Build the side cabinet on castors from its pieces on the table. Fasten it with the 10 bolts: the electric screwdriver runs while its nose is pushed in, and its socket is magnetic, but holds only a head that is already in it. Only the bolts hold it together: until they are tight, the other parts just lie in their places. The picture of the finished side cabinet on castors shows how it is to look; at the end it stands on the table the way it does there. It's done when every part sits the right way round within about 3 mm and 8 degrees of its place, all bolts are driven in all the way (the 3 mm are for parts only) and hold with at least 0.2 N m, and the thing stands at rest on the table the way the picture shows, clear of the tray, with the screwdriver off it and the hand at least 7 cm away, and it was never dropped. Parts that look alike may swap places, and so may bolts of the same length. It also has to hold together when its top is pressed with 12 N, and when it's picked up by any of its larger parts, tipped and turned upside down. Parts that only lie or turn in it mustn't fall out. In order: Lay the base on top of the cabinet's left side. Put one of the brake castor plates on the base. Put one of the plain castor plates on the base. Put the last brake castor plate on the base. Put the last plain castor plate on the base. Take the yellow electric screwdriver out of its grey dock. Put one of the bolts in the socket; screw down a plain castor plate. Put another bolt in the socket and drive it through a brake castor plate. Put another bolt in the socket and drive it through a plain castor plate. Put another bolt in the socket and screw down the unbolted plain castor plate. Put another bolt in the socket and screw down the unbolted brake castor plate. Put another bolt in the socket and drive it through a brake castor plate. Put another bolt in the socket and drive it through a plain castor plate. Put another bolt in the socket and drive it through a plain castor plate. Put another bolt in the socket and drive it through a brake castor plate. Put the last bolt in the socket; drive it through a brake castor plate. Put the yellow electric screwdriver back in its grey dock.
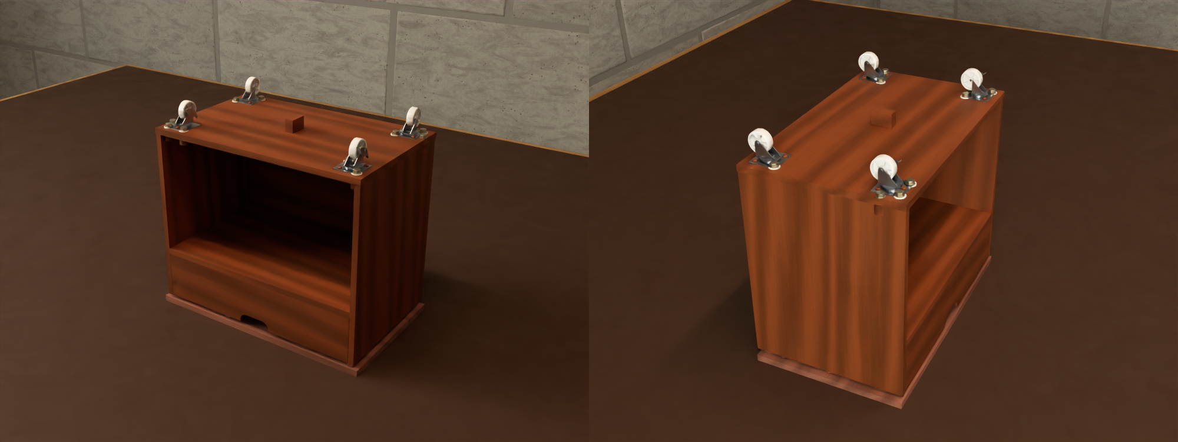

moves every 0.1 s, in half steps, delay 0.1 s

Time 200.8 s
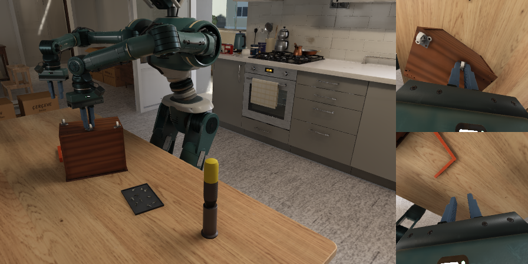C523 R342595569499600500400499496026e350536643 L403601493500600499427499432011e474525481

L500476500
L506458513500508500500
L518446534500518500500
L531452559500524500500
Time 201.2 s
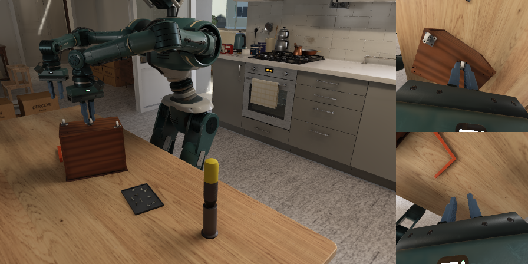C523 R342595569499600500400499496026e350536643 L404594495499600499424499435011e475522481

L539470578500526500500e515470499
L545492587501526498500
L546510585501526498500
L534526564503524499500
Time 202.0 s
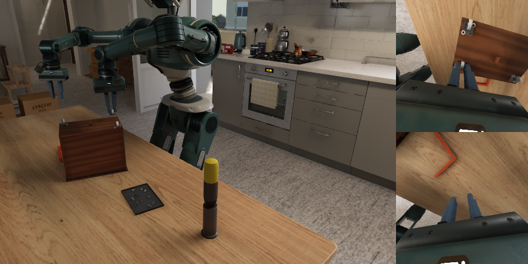C523 R342595569499600500400499496026e350535643 L417596519499600499408499461011e477519481

hold
hold
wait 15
L498502506500498500500
L497504514500494500500
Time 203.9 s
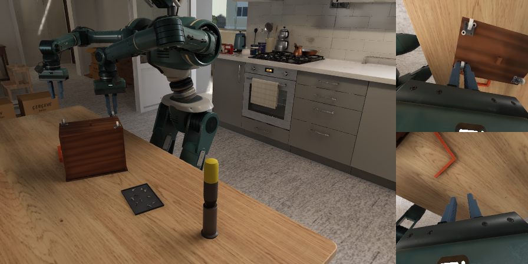C523 R342595569499600500400499496026e350535643 L417597519499600499408499461011e477520480

L496506518500494500500
L496508518
L496510513
L497512508
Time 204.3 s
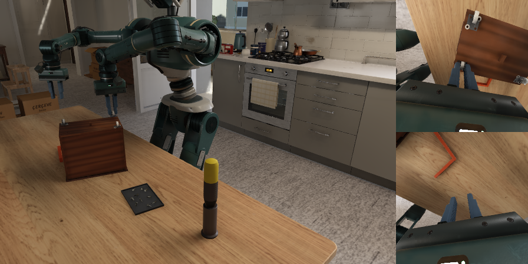C523 R342595569499600500400499496026e350535643 L416598522499600499409499458011e475520481

L499512502
L502508501
L501506503
L499504504
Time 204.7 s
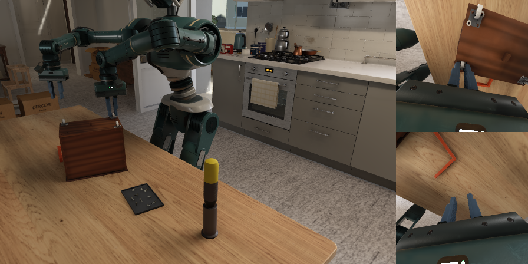C523 R342595569499600500400499496026e350535643 L416600523499600499409499458011e473521482

L501506504
L502506501
L504504499e502494501
L505502497
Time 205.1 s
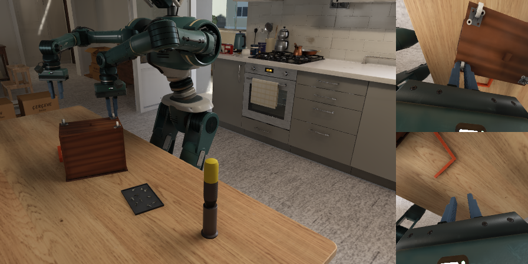C523 R342595569499600500400499496026e350535643 L416601523499600499409499458011e473522482

L503504499
hold
L500504500
L499506502
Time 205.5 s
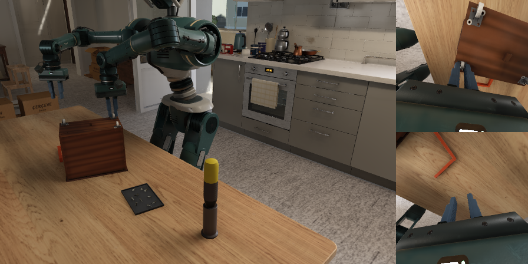C523 R342595569499600500400499496026e350535643 L416601523499600499409499458011e473521482

L502506501
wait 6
L502506501501500498514
L502506501501500498513
hold
hold
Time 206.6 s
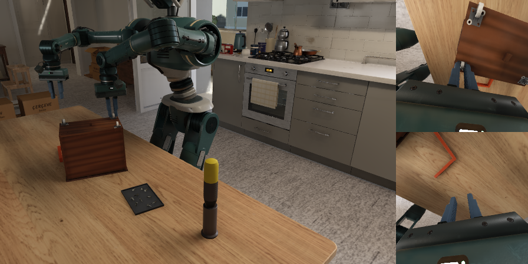C523 R342595569499600500400499496026e350535643 L416601523499600499409499458011e473521482

hold
hold
hold
L500494500
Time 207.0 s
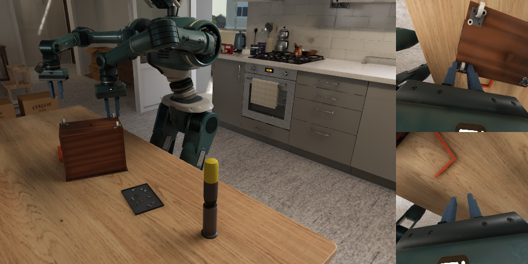C523 R342595569499600500400499496026e350535643 L416602523500600499409499458024e473521482

L500486500
L501476498
L501466496
L502466494
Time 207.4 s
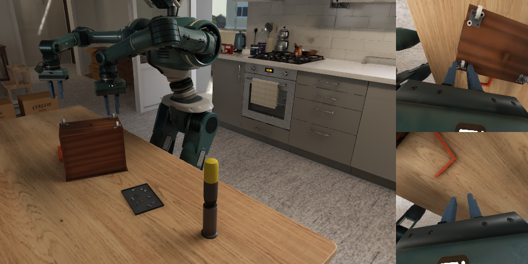C523 R342595569499600500400499496026e350535643 L416598523500600499409499458024e473520482

L505476491
L504486493
hold
hold
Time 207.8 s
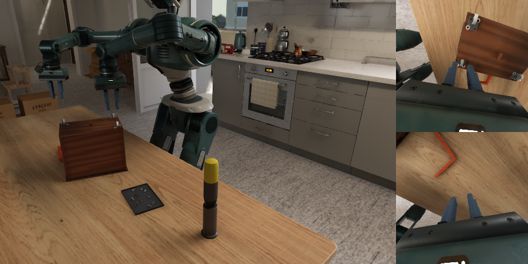C523 R342595569499600500400499496026e350535643 L417593522500600499409499458024e476517481

hold
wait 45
R501502503500500500518 L503500497500498500500
R507512511500498500500 L516498491500496500500
R514526522 L533494484500490500500
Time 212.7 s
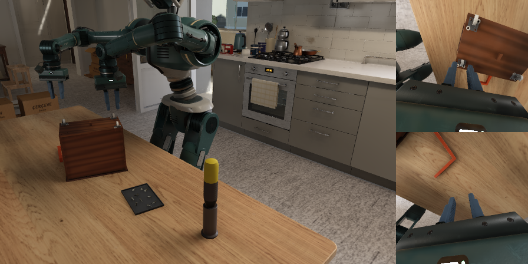C523 R342596569499600500400499496036e350535643 L417593521500600499410499457024e476517481

R523542537500496500500 L556490472500482500500
R532556549500492500500 L576490462500478500500
R538566557500490500500 L585492459500474500500e601494481
R537568559500492500500 L588494458500472500500
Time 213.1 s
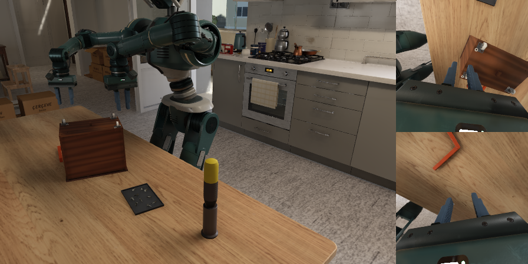C523 R348606578499600500400499491044e351538650 L431591515499600499416499445024e490516477

R539568561501492498500 L592492459500474500500
R541566560501490498500 L594490458501474498500
R544566559500490500500 L592490453501472498500
R542566558500492500500 L588494451499472497500
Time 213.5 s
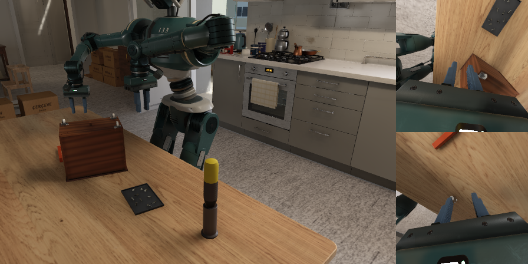C523 R357621591499600500401499484044e355543661 L451589505499600500430499429024e515518476

R540562556501492498500 L583498452499472497500
R534556549500492500500 L581500453501474498500
R525544538 L583500452500474500500
R519530525500498500500 L586504451498472499500
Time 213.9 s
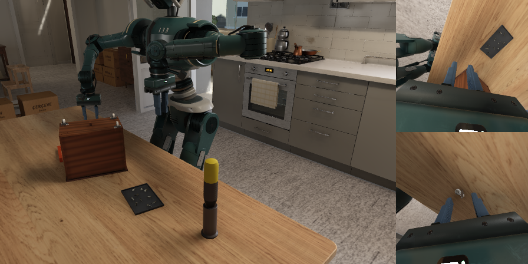C523 R365634603499600500402500479044e358546669 L470589495499600500446500416024e541527483

R508514513 L585512453499474497500
L577518458499476497500
L554524470499482497500e542534544
L529524482501490498500
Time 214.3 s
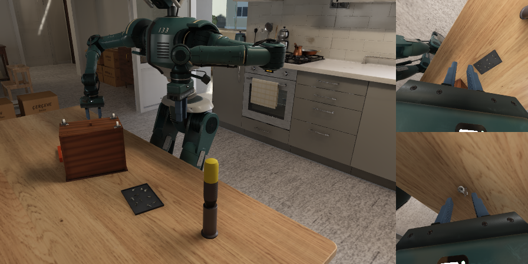C523 R367637605499600500402500478044e359546671 L487592486499600499463499407024e560537496

L511514491500494500500
hold
hold
hold
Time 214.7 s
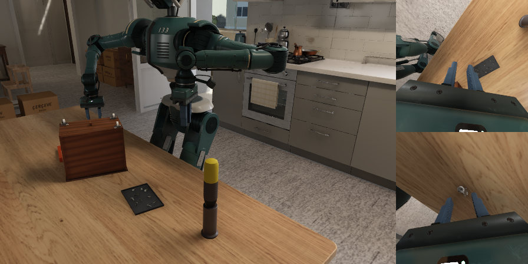C523 R367637605499600500402500478044e359546671 L489594484500600499466499406024e563540500

hold
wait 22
R500500500500498500488
R503500499502486501500
R503502497501470504500e494496492
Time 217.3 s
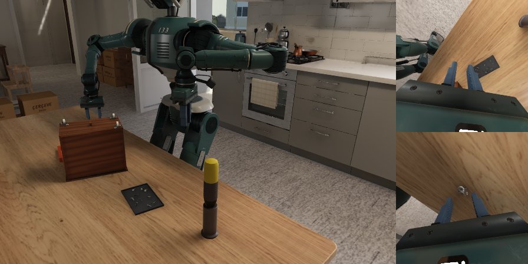C523 R367637605499600501403500476040e359546671 L489594484500600499466499406024e563540500

R505502497502452507500
R508502496503438509500
R508502494505430510500
R508500496508426509500
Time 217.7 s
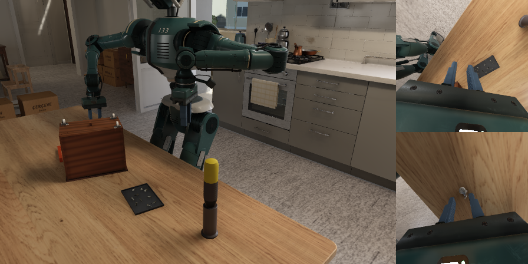C523 R368638604493600501420495441032e358546669 L489594484500600499466499406024e563541500

R508500496509426509500
R508502496511428510500
R508502496511428510500e490498473
R508504496514430509500
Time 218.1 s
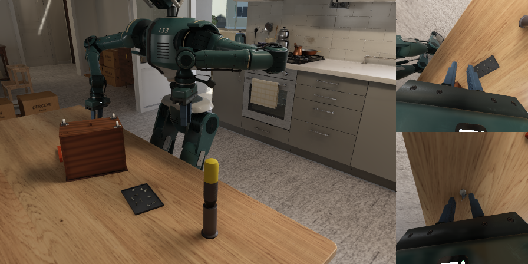C523 R369638603485599503464497407032e357547665 L489594484500600499466499406024e563541500

R505506497515432507500
R503508499515438507500
R500510500511456506500
R497510501507474504500
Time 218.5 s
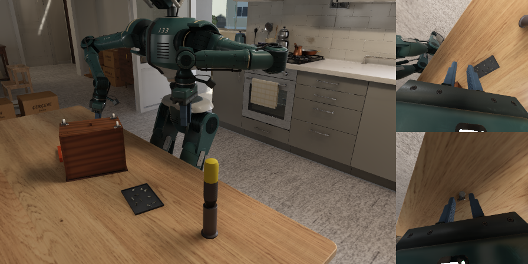C523 R370639603477597504512507401032e355547660 L489594484500600499466499406024e563541500

R497508501
R499504502500498500500
hold
hold
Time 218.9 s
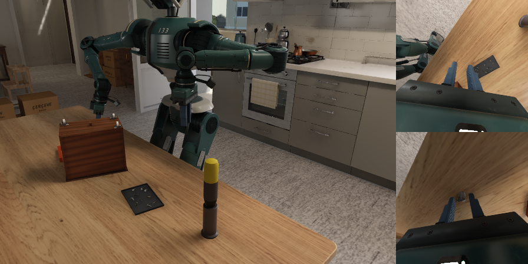C523 R370640603476597504520509402032e355548658 L489594484500600499466499406024e563541500

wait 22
R498504499
R498506499
R500506500
R500506500
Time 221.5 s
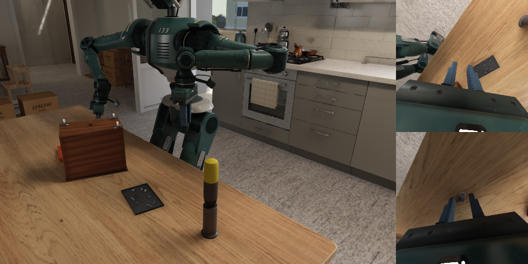C523 R370641603476597504519509402032e355548658 L489594484500600499466499406024e563541500

R497508501
R497510501
R497510501
R496510499
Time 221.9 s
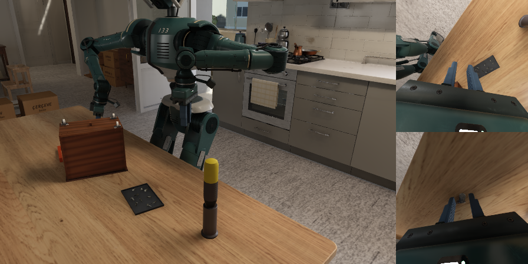C523 R369643603476597504519509402032e355549658 L489594484500600499466499406024e563541500

R498510499
R500510500
R499510502
R497510501
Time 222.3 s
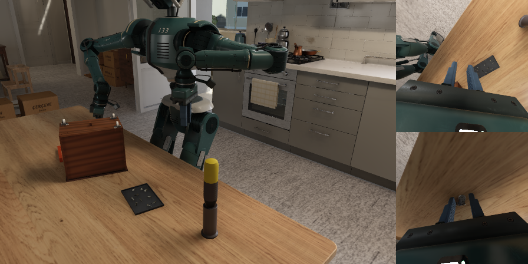C523 R369645603476597504519509402032e355550657 L489594484500600499466499406024e563541500

R497510501
R498508499
R501506498
R501504498
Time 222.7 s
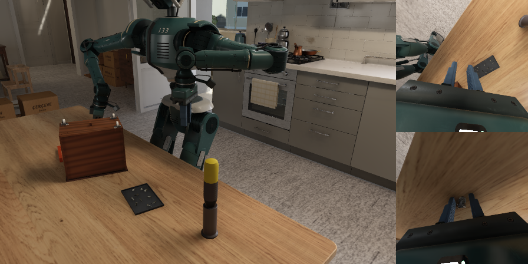C523 R368647603476597504519509402032e355551657 L489594484500600499466499406024e563541500

R498504499
R498504499
R500500500
hold
hold
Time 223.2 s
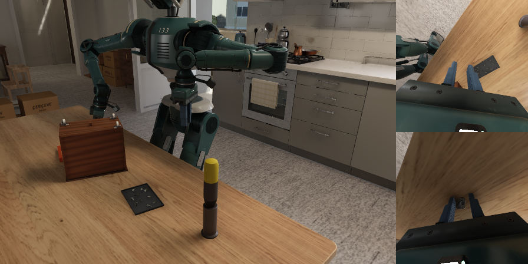C523 R369648603476597504520509402032e355551656 L489594484500600499466499406024e563541500

hold
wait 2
R500500500500500500468
hold
hold
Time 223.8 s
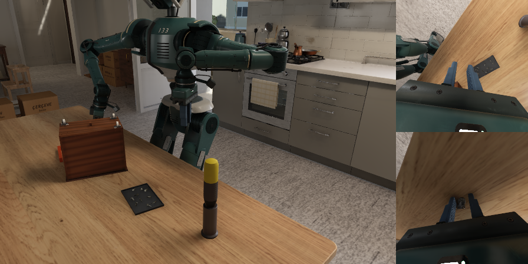C523 R368648603476597504519509402026e355551656 L489594484500600499466499406024e563541500

hold
hold
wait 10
R500498500
R501486503
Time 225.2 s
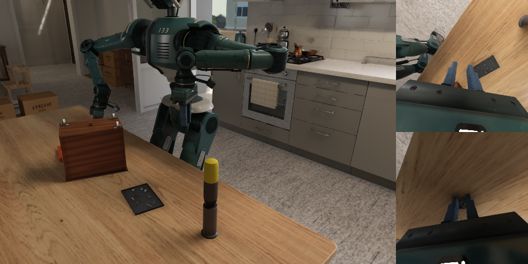C523 R368648603476597504519509402017e355551656 L489594484500600499466499406024e563541500

R502468501
R497448495
R489432488
R483418482
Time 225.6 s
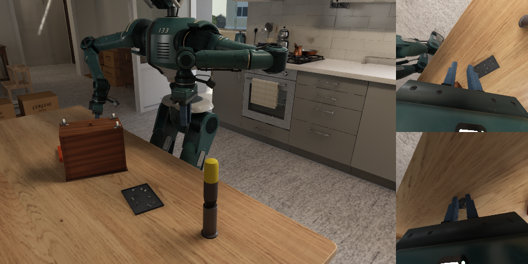C523 R368639602476597504519509402017e355548659 L489594484500600499466499406024e563541500

R478408476
R476404471
R475406468
R473414474e497462497
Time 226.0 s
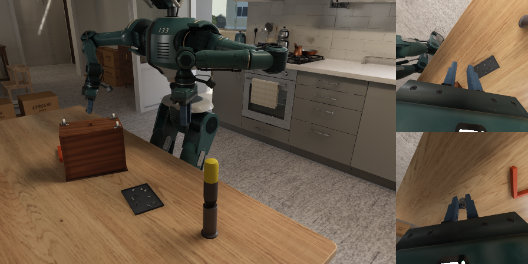C523 R363619597476597504519509402017e355540662 L489594484500600499466499406024e563541500

R475422479
R480440485
R487462489
R491482495
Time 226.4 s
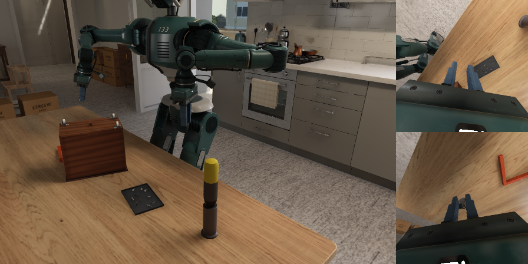C523 R359603593476597504519509402017e354534662 L489594484500600499466499406024e563540500

hold
R500500500
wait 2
B500502502
B499507507
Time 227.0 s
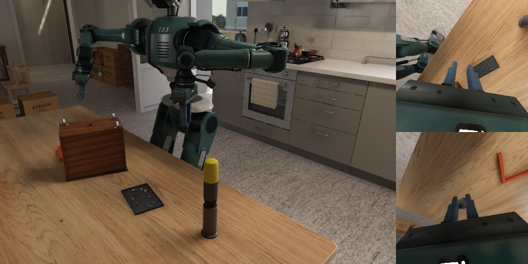C523 R358602592476597504519509402017e354533662 L489594484500600499466499406024e563540500

B498514514
B497520520
B496525525
B495530529
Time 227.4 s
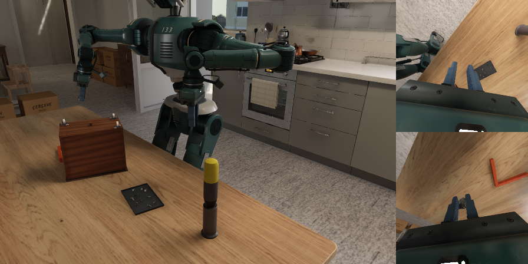C523 R363602584476597503523509403017e356533654 L498594482500600499470499405024e571540500

B495533532
B495534533
B494533533
B494532533
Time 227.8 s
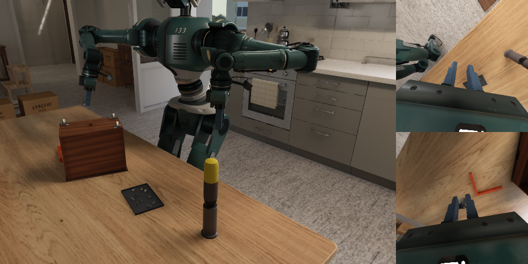C523 R376602565475597501532509406017e363533633 L521594476500600499479499402024e591540501

B495530531
B496527527
B497522522
B498517516
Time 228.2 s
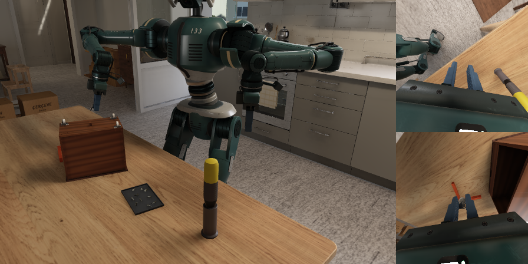C523 R391602548475597499541509409017e372533615 L543594472500600499488499401024e611540504

B498510510
B499504504
hold
hold
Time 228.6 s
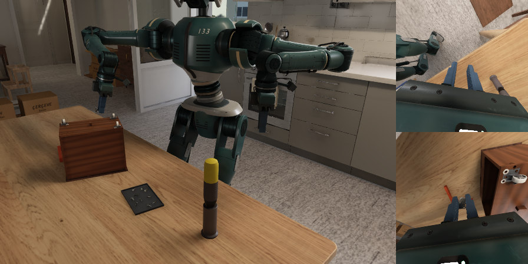C523 R397602542475597498544509411017e375533608 L552594472500600499492499400024e619540505

hold
hold
hold
hold
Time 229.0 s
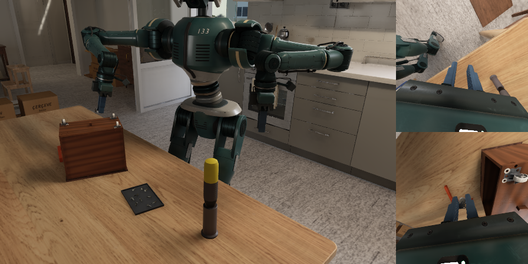C523 R397602542476597498544509411017e375533608 L551594472500600499492499400024e618540505

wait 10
R501500498499502497500
R501498492489508488500
R499496483481514475500
R501492471472522459500
